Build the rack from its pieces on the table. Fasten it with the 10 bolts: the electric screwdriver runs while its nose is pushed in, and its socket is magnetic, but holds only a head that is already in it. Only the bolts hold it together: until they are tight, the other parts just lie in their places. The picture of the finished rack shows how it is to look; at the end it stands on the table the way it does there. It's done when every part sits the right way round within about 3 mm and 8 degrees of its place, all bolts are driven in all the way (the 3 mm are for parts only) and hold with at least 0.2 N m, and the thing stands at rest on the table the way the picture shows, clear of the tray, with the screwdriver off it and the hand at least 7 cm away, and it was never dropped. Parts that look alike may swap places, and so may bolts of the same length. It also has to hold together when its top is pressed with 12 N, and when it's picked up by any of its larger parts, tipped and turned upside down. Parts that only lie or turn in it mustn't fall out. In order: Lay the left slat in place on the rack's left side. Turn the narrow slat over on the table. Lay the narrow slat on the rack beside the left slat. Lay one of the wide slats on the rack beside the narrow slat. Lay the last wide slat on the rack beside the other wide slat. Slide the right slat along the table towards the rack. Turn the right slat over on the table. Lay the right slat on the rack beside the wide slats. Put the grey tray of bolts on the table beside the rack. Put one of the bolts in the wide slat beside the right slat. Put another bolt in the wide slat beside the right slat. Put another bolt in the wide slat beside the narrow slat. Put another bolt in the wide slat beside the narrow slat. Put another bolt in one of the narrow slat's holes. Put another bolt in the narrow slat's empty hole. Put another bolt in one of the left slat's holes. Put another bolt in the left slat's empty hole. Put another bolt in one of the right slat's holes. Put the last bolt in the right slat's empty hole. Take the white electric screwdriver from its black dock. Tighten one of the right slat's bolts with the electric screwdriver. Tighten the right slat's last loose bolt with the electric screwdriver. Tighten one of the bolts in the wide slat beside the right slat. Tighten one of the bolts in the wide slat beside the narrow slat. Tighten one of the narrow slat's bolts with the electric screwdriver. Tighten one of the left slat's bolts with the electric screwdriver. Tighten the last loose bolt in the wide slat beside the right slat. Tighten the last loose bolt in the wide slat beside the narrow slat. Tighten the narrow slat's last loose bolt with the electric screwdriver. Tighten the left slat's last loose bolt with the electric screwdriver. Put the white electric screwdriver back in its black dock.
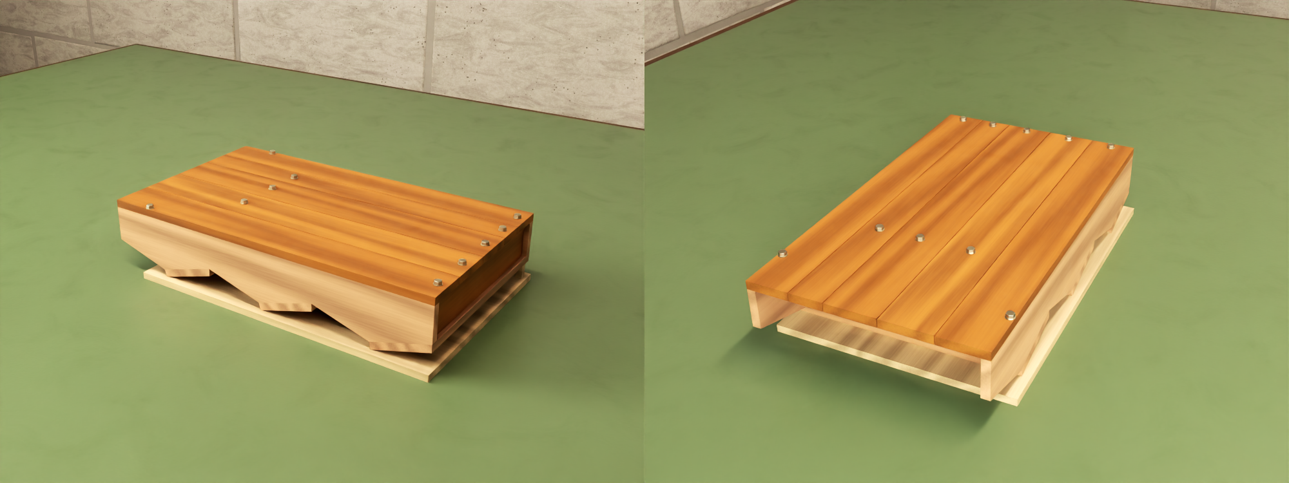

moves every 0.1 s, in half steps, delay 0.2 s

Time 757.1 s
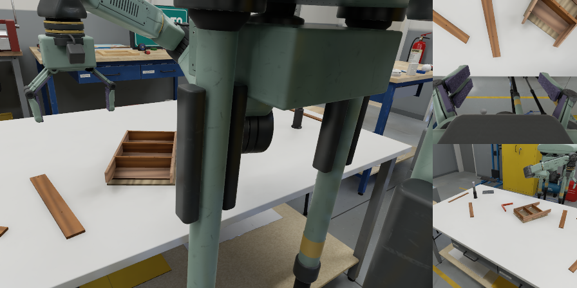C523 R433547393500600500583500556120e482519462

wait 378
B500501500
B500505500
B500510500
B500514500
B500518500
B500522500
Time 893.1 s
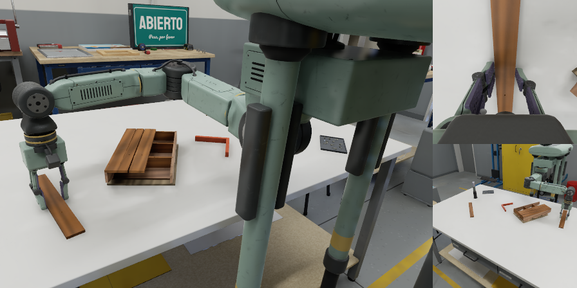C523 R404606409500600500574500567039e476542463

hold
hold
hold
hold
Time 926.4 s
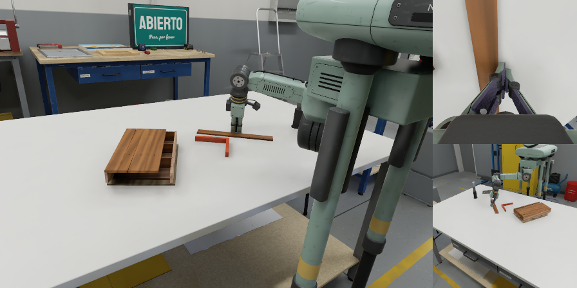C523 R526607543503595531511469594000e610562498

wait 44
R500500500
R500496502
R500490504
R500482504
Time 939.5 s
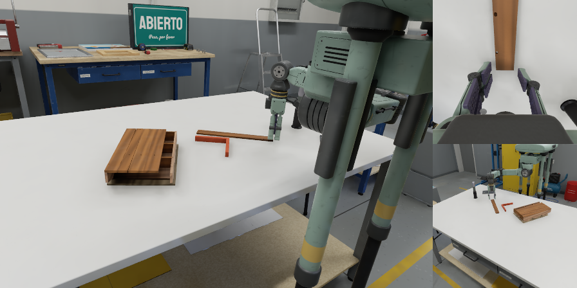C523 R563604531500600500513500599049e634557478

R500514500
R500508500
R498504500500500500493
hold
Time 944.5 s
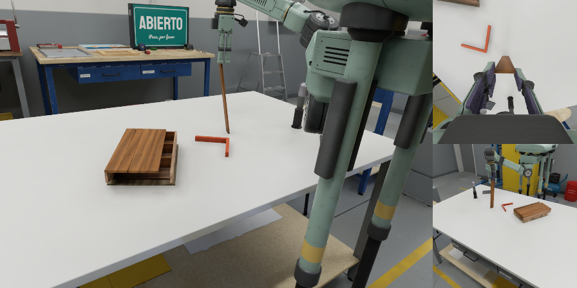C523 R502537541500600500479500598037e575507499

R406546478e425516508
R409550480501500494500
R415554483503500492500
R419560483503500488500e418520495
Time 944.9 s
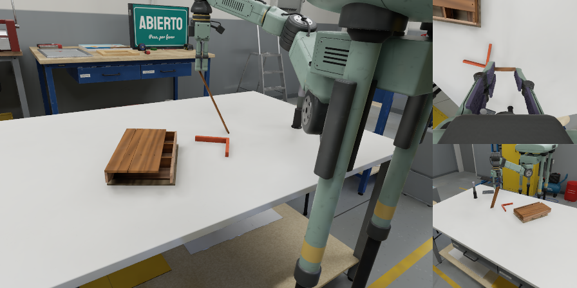C523 R482545537502600500479500598037e559510500

R429568484503500486500e419516489
R439580485506500482500
R457590490506500480500
R472596494506500480500e448542495
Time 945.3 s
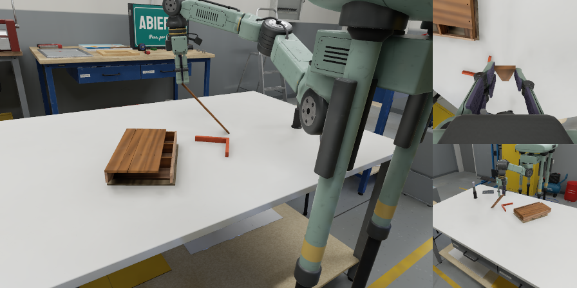C523 R467559533513599502479501598037e541514498

R486598497503500484500
R494596501503500488500
R500586504503500492500e490538505
R504576504
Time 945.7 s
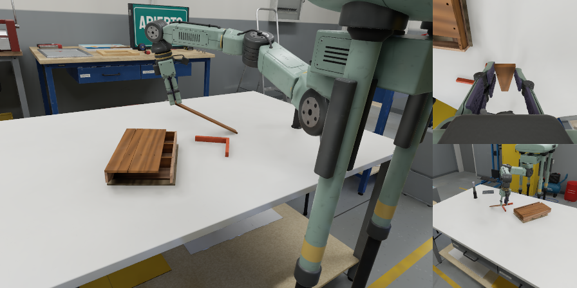C523 R463579532525597505478500598037e532524498

R504566500
R506560501
R504550500e504520504
R502542500
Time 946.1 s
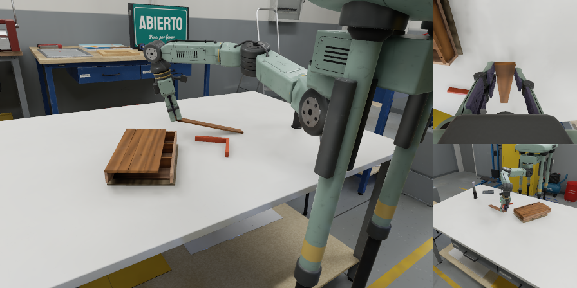C523 R464593533527596506478500598037e533531499

R500534500500500500500
R502532502
R502532502
R502530502
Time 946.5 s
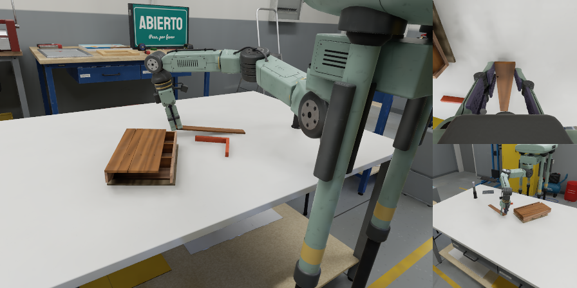C523 R464602533527596506479500598037e533535500

R502520500
R502510500
R500502500
hold
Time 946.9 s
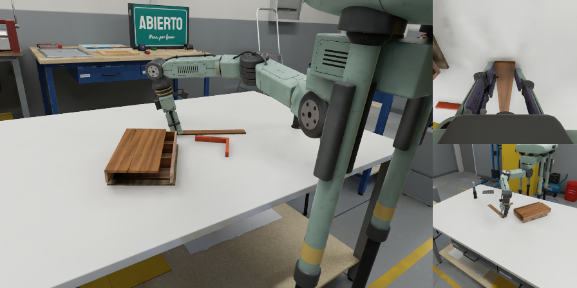C523 R465606533527596506479500598037e533537500

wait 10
R500502500500500500515
hold
R504496500
R514486501500500502500
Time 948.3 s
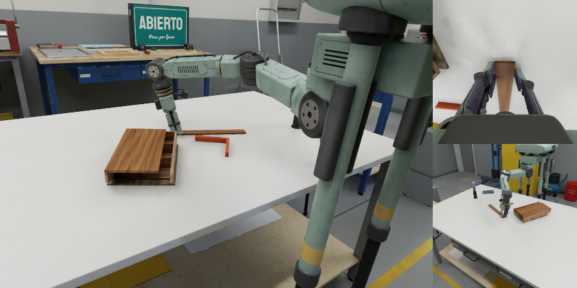C523 R465606533527596506479500598039e533537500

R534480507499500508500
R561484513497500514500
R583490519496502520500e622484529
R596494522494502522500
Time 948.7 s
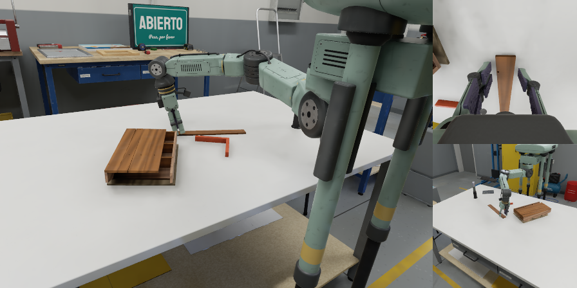C523 R469603534523597506479500598052e544535504

R595494520494500522500
R591496520494500522500e626500505
R575502517494502518500
R551508510495502512500
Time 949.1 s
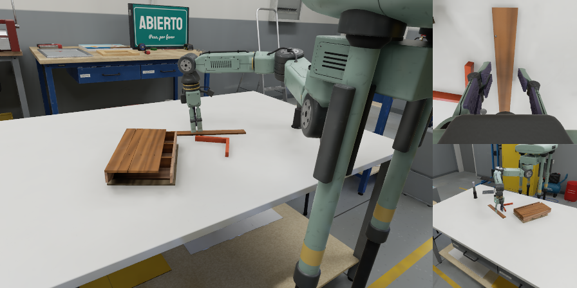C523 R488602538508600503479499598052e572534507

R528514504497500506500
R510508503
hold
hold
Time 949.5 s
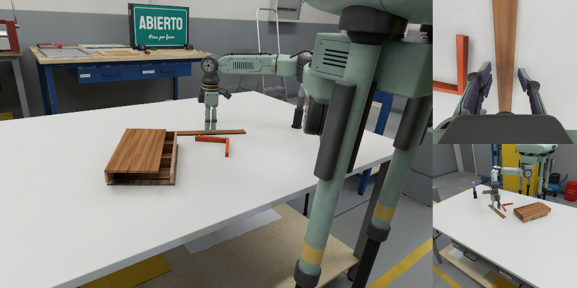C523 R498604540500600500480500598052e582535506

hold
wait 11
R500506500
R498514500
R498516500
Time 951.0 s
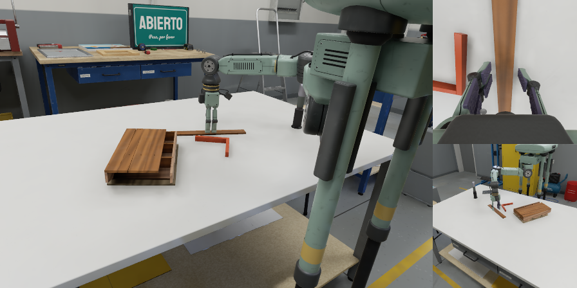C523 R498604540500600500480500598052e581536506

R498514500
R500508500
R500504500500500500471
hold
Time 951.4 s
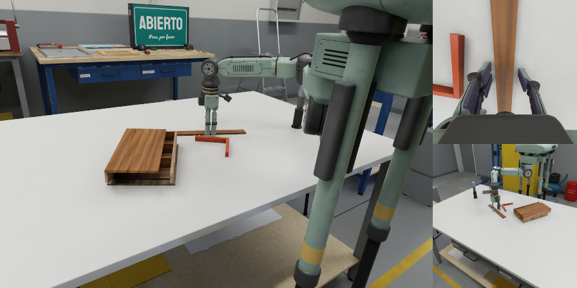C523 R498607540500600500480500598052e581537506

hold
hold
hold
hold
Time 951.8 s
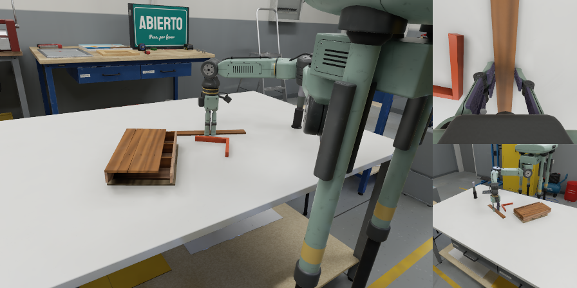C523 R498607540500600500480500598037e581537506

hold
hold
hold
hold
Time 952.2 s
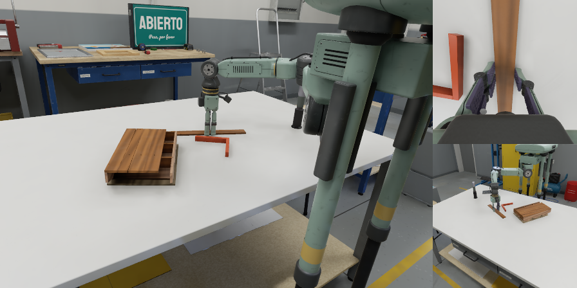C523 R498607540500600500480500598036e581537506

hold
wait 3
Re502640500
hold
R506504503
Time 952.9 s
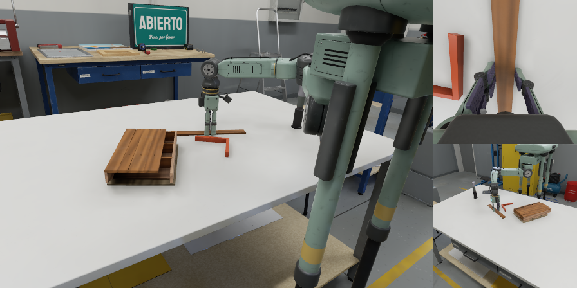C523 R498607540501600501479500598036e581546507

hold
R500498498500500500500
R500484500
R500466498
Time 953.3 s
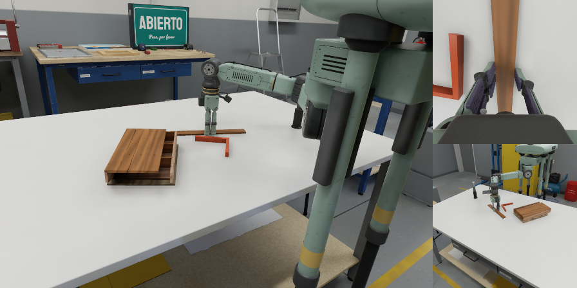C523 R498607540500600500480500598036e581555507

R497448490
R492440479500498500500
R489446469500486500500
R485458461502474502500e500476500
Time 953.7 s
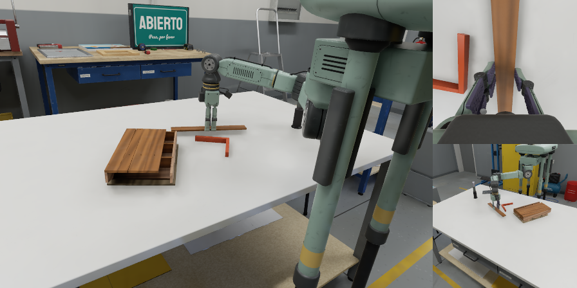C523 R497599539500600500480500598036e581551507

R480468450502466502500
R477472444502464504500
R476482436502462504500
R474486431502460504500
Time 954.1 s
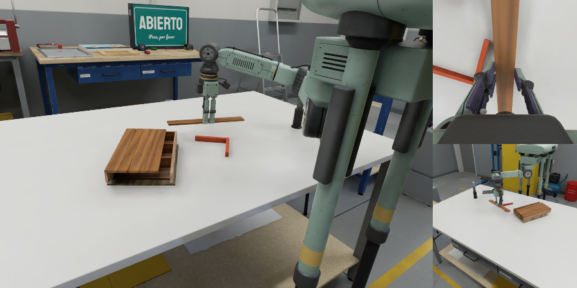C523 R493590528498600502458497591036e581547507

R472486429502460502500e488494501
R472486433500462502500
R472488433500462502500
R474486433502462504500
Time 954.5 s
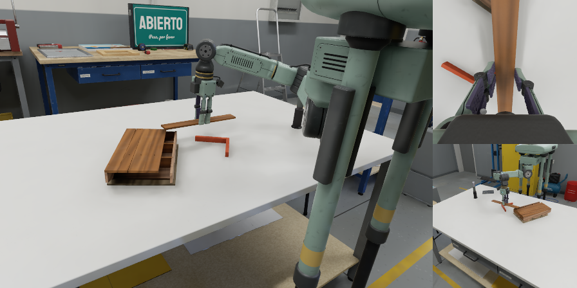C523 R488587516495600503437495577036e578547507

R474488429502462504500e480496502
R474488429502462504500
R474488431502462502500
R476490432502460502500
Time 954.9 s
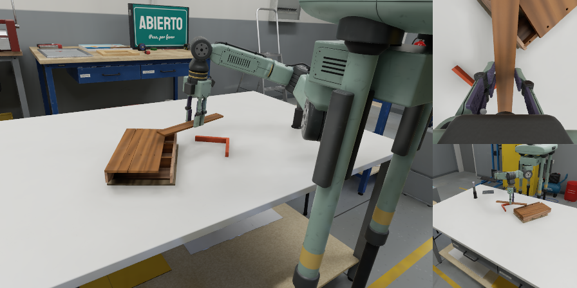C523 R483584501492600502418492557036e574546508

R476488434502462504500
R474490431502462504500e468494499
R472490427502462504500
R472492429502464502500
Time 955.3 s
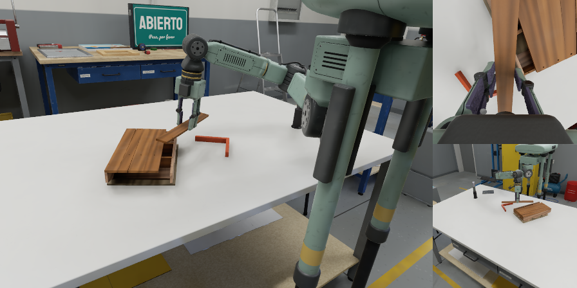C523 R477582487489599502406489532036e567546508

R476496436500464502500
R479508442500464504500
R482524454502470504500e476512498
R485534467502480502500
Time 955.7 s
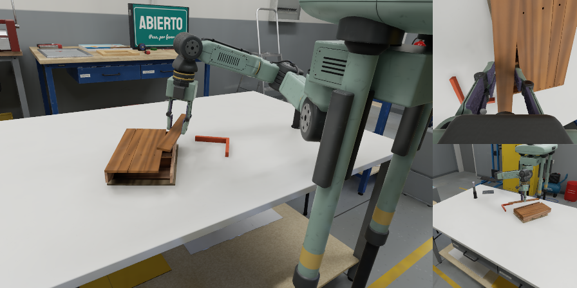C523 R472581472488599500401488505036e558546507

R490536479500490500500
R495532492
R500518498
hold
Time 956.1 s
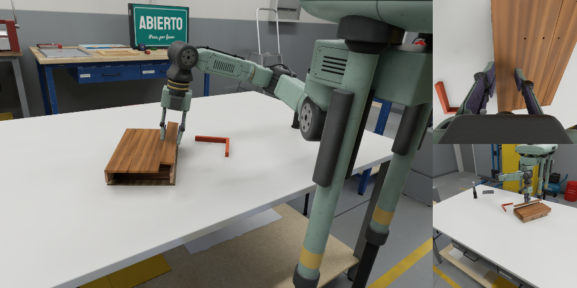C523 R469588466486599499401486492036e555549507

hold
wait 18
R500502502
R502506502500500502500
R502508502
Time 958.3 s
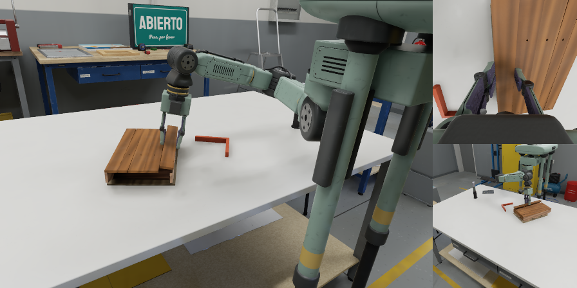C523 R469589466486599499401486492036e556550507

R502508500
R500506500
R500506500
R500504500
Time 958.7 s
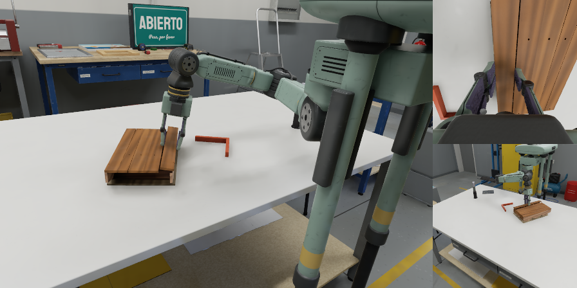C523 R469591466485599499401485492036e557551507

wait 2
R500500500
hold
Re490544495
hold
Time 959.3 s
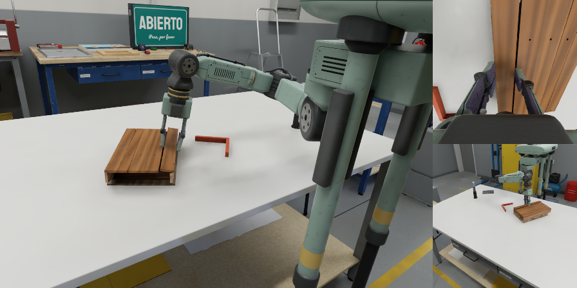C523 R469591466485599499401485492036e557552507

hold
hold
hold
hold
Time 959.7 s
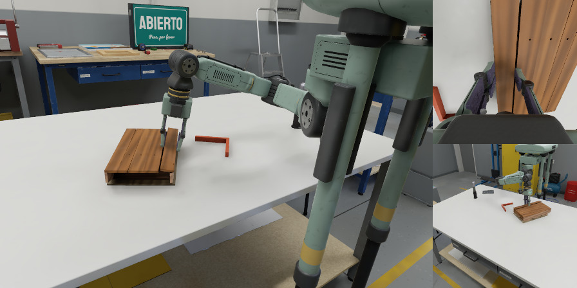C523 R469591466485599499401485492036e556557506

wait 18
R500500500500500500515
R500500500500500500507
hold
hold
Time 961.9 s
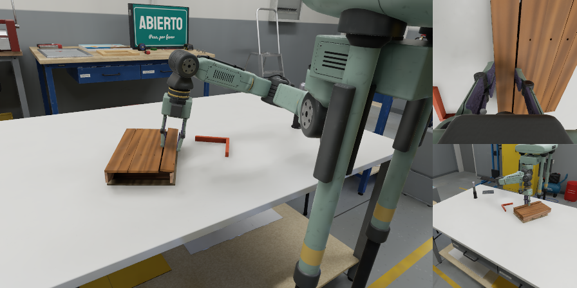C523 R469591466485599499401485492043e555557506

hold
hold
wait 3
Re492528495
hold
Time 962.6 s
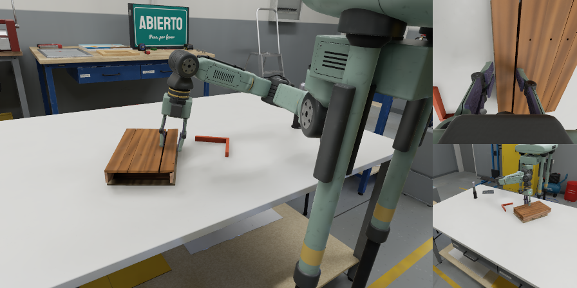C523 R469591466485599499401485492043e555557506

hold
R500500500
hold
hold
hold
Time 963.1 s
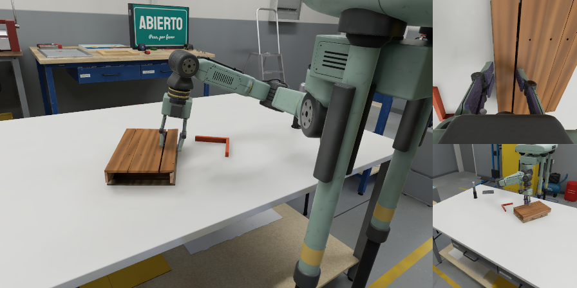C523 R469592466485599499401485492043e554561506

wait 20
R500500500500500500493
hold
hold
hold
hold
hold
hold
hold
R500500500500500500507
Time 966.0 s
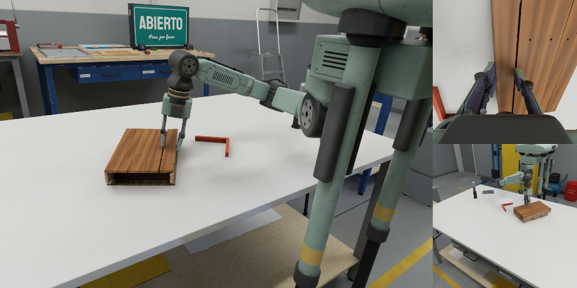C523 R469592466485599499401485492036e554561506

hold
hold
hold
hold
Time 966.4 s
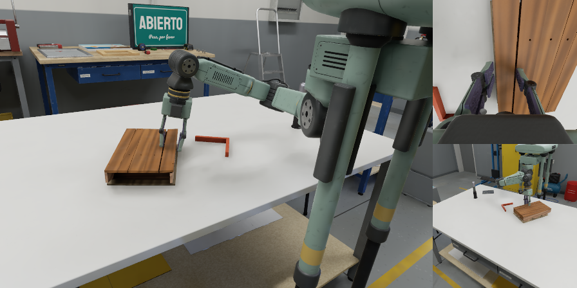C523 R469592466485599499401485492043e554561506

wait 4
Re479568484
hold
hold
hold
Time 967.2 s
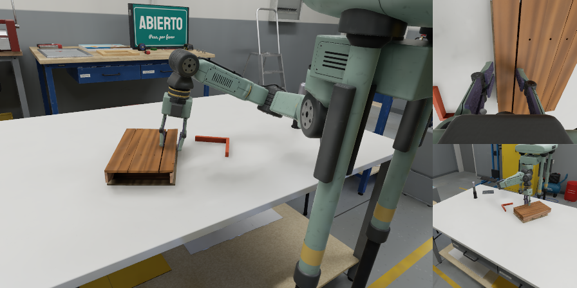C523 R469592466485599498401485492043e552569504

hold
hold
hold
hold
hold
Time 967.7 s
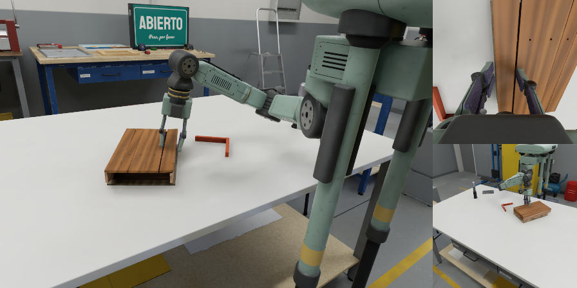C523 R469592466485599499401485492043e552569504

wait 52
R502492500e504486504
R504480502e509462509
R521474508e531444515
R549478518500502500500e565436518
R574490529500506498540e599432517
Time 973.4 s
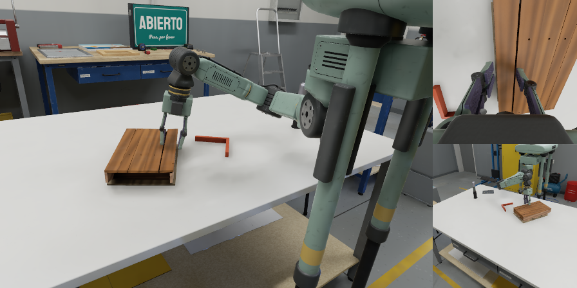C523 R471588467485599499401485492043e554562505

R588500532498506498540e616440508
R595506534498506496540e625448497
R599508539498506496540e622474487
R599506543498506496540
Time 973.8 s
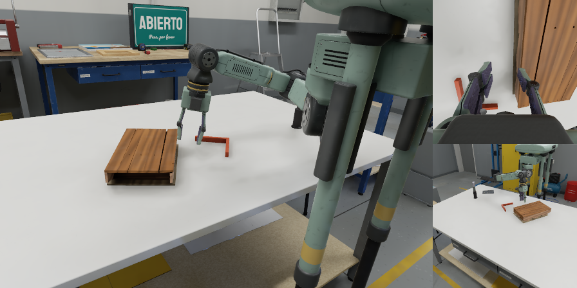C523 R488588473487599500401487496059e577550507

R601512541498508496540
R599510541500508496534
R597508541500506496500e606508457
R599510541500506496500e613478448
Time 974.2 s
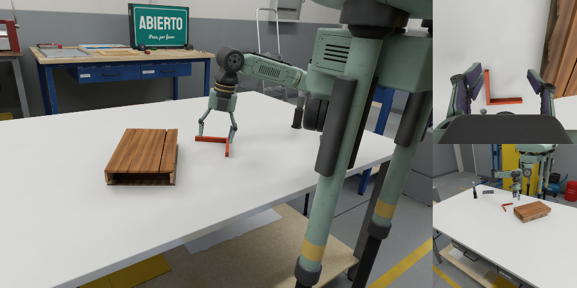C523 R512590483488599500401488502099e601552501

R599512539498508496500e608480439
R601510537498508496500
R597510539500506496500e584514431
R597510541500506496500
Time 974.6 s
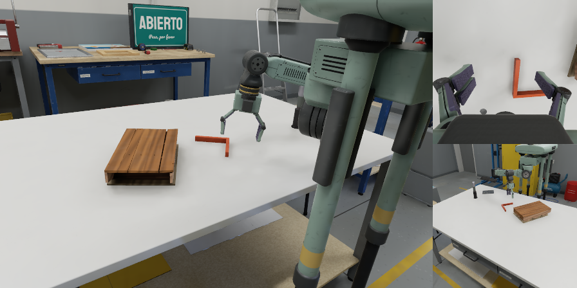C523 R530592490490600500401490507111e624551488

R597510541500506496500e573488424
R599510541500506496500e567472424
R599506541500508496500
R595506540500508496500e544500434
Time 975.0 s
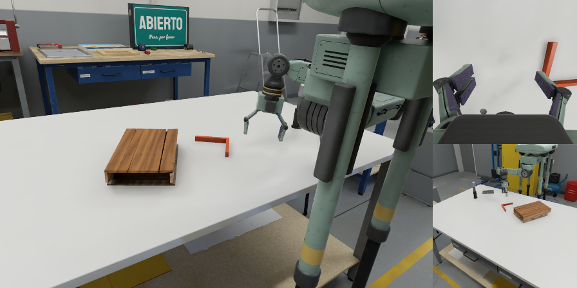C523 R554594500493600500401493511111e640550472

R597512541500508496500
R599514539501506494500
R597510535498506496500e527504444
R599508537500508496500
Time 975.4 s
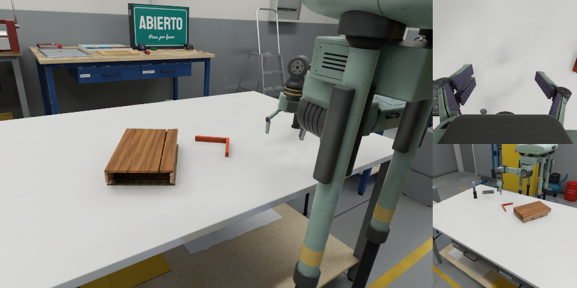C523 R571596507494600500401495516111e649552458

R595510534500508496500
R593514536500506496500
R597512541500506496500e511498471
R597510541500506496500
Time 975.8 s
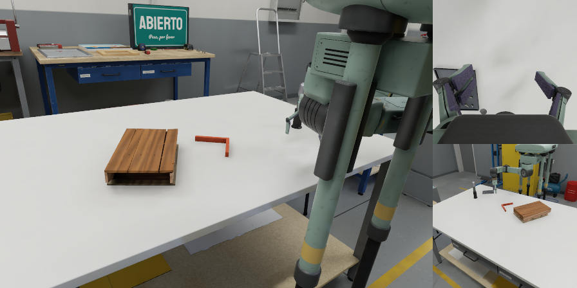C523 R592598514496600500402496521111e653553448

R597508539500508496500
R593514536500508496500e505498484
R582524531501506494500
R564530524500504496500
